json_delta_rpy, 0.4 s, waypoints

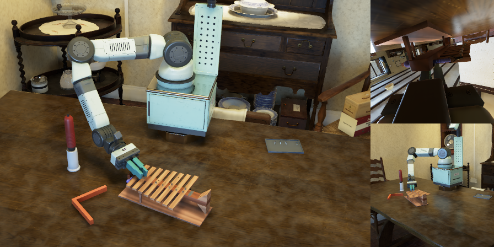R 427 -47 80, 55 81 -22, -82 56 3, 12. Camera 1684 339 1072, -84 -16 -51, -21 98 4

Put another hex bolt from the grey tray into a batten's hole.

{"arm": {"position": {"x": -5.4, "y": 6.2, "z": 18.8}, "grip": 0.17}}
